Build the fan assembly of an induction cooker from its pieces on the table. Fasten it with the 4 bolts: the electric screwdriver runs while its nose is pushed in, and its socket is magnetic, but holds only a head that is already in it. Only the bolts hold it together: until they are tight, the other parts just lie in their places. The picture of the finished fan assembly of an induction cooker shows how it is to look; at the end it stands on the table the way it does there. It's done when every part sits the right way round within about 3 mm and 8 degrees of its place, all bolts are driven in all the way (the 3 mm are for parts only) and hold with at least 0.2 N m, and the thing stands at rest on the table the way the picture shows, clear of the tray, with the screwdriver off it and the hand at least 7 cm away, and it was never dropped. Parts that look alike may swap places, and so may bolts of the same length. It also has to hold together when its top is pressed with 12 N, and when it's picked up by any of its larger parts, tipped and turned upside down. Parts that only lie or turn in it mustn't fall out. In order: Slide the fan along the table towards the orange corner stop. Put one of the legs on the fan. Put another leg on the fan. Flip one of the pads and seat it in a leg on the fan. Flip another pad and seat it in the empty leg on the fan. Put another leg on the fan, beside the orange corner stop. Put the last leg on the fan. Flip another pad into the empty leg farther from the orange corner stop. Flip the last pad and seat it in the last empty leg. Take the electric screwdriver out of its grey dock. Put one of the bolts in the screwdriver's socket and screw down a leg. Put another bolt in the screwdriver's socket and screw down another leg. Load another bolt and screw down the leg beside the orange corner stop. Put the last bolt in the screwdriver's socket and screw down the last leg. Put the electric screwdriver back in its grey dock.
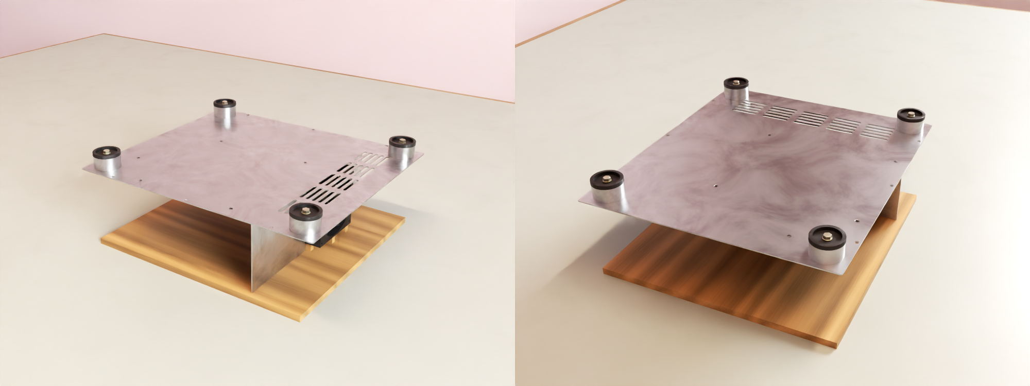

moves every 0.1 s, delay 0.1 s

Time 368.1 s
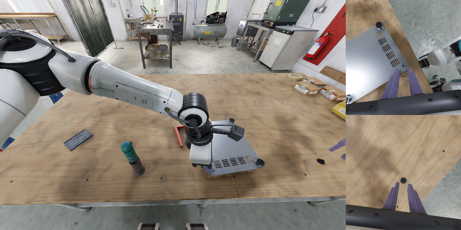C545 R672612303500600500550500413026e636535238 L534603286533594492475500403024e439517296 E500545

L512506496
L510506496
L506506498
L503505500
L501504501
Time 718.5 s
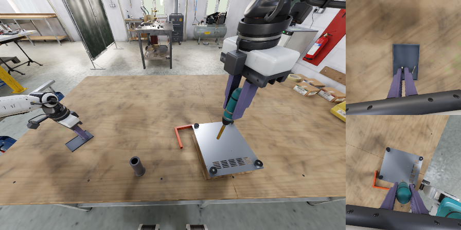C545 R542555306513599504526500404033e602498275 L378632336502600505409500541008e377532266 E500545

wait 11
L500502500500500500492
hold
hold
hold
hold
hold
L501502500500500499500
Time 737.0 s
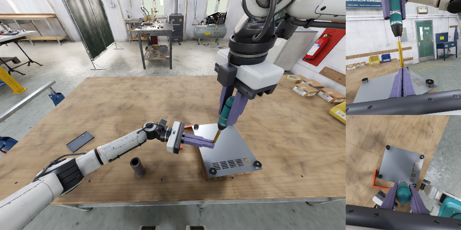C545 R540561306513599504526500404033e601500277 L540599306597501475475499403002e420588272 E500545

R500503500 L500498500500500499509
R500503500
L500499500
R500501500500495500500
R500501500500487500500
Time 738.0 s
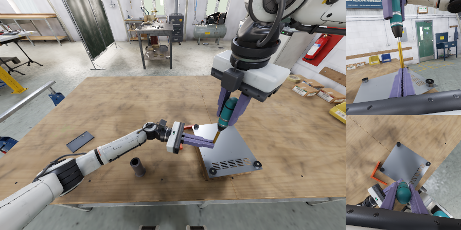C545 R540562306511599509558501418033e603503277 L540599306597501475475499403002e420588272 E500545

R499501501500481500500e504502498
R500501501500481500500 L501498499
R500501500500480500500
R500501500500480500500
R499501501500481500500
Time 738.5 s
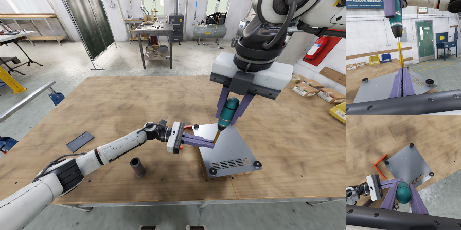C545 R540562306508599512584500445033e605505276 L540599306597501475475499403002e420588272 E500545

R499502501500481500500
R499502501500481501500
R500501500500481501500
R500501500501480500500e506503496
R499501500501490500500
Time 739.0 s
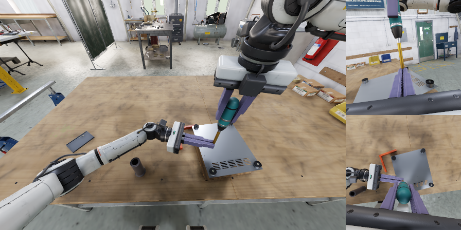C545 R540562307503599513598500479033e608508276 L540599306597500475475499403003e420588272 E500545

R500500500500507500500
R500500500500512500500
R500501500
hold
hold
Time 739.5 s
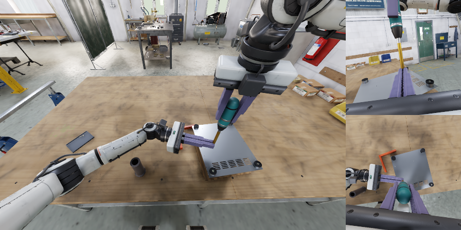C545 R540562307504599513597500474033e608507276 L540599306597500475475499403002e420588272 E500545

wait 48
L500499500500500500523
hold
hold
hold
R500498500 L499502500
R500496500 L497502501e497497501
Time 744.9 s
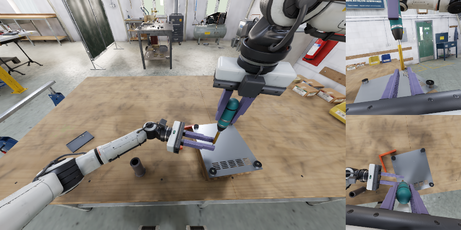C545 R540563306504599513597500474033e608507276 L540598306597500475475500403025e420588273 E500545

R500493500 L493501502500500500484
R500490500 L488501503
R499486500 L486502504500500502500
R498481503 L492504503500499508500
R497481508 L500505501499497514500
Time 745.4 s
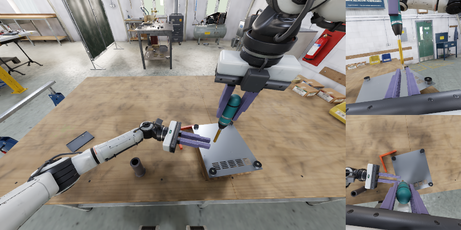C545 R539559306504599513597500474033e607506275 L536599307597501475475499403008e416586273 E500545

R495492519 L505505500499496516500
R493504529 L507506500500495517500
R492512532e486504512 L508506500500494517500
R492514531 L507505500500494517500
R492514531 L507504499500494517500
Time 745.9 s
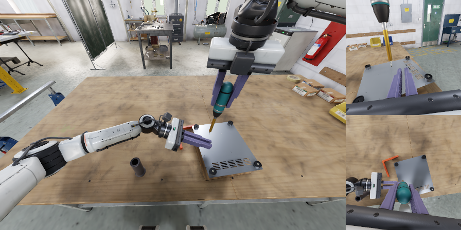C545 R536557318504599512597500474033e601505280 L538602307594530483485492401009e411573280 E500545

R493515531 L507504499500493516500
R493515531 L507505500500492516500
R493514531 L506505500500491516500e525433523
R494512527 L506504500501491515500
R495510522 L506504500501491515500
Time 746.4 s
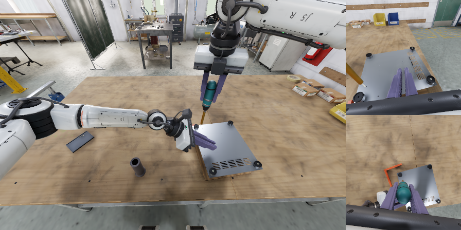C545 R532565335504599512597499474033e592510287 L543604307582557496502490400009e417544294 E500545

R497507516 L505504500501490515500e560418499
R498503509 L503504501502490515500e559431490
R498501504 L503503502502491513500
L504503502502491511500
R499499500 L504501502501493507500
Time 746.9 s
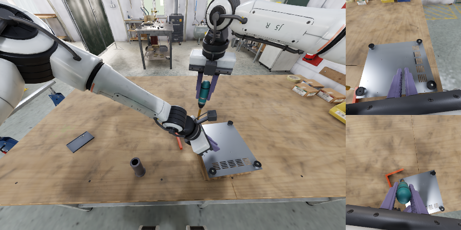C545 R530570343504599513597500474033e587512290 L545607307564577511520497402009e443509294 E500545

L505500500501496504500
L503500499
hold
hold
hold
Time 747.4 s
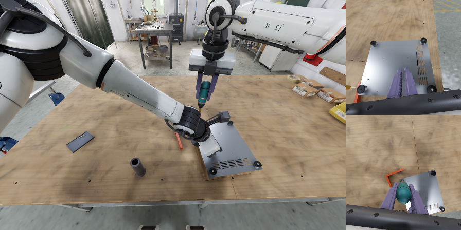C545 R530570343504599513597500474033e588512290 L547607307557581516527500404009e449508292 E500545

hold
hold
hold
hold
hold
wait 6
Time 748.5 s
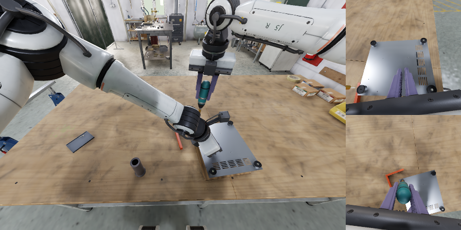C545 R530569343504599513597500474033e588512290 L547607307557581516527500404009e449508292 E500545

hold
hold
hold
hold
hold
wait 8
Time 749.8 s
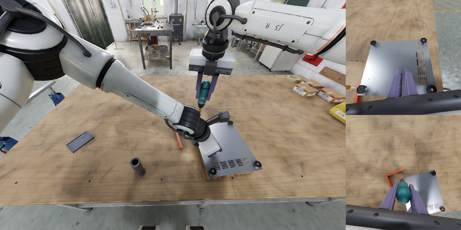C545 R530569343504599513597500474033e588512290 L547607307557581516527500404009e449508292 E500545

hold
hold
hold
hold
hold
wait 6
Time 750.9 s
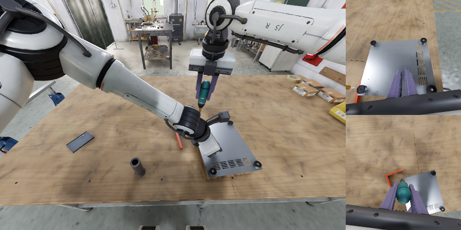C545 R530569343504599513597500474033e588512290 L547607307557581516527500404009e449508292 E500545

hold
hold
hold
hold
hold
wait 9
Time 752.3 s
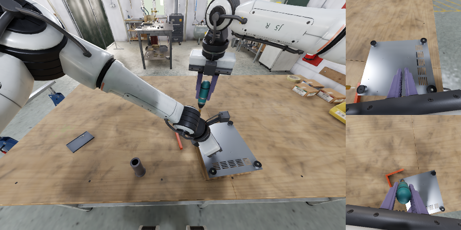C545 R530569343504599513597500474033e588512290 L547607307557581516527500404009e449508292 E500545

hold
hold
hold
hold
hold
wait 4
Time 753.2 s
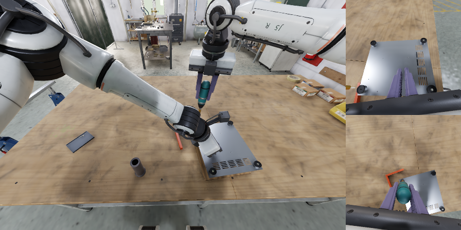C545 R530569343504599513597500474033e588512290 L547607307557581516527500404009e449508292 E500545

hold
hold
hold
hold
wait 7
R500499499 L501503499
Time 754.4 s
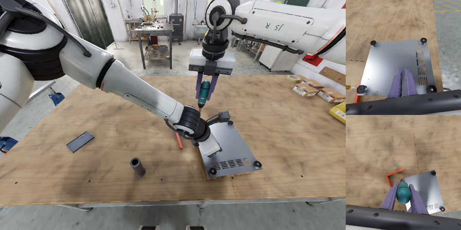C545 R530569343504599513597500474033e588512290 L547607307557581516527500404009e449508292 E500545

R500500497 L501506499
R499501496 L501509499
R499501495 L501510500e505505501
R499501495 L501509500
R499502496 L500507500
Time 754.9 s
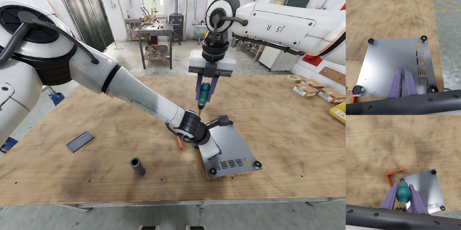C545 R530570341504599513597500474033e589512289 L548611307557581516527500404009e450510293 E500545

R499503498 L500505499
R500502499 L500504500
R501502499 L501504500
L500504500
R500501500
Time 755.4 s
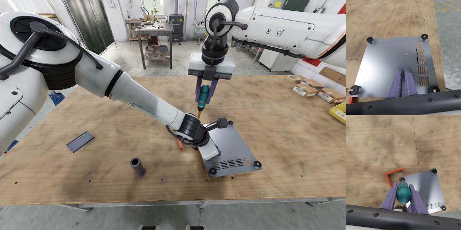C545 R530572340504599513597500474033e589513289 L548614307557581516527500404009e450513294 E500545

L500505500
R500500500
hold
hold
hold
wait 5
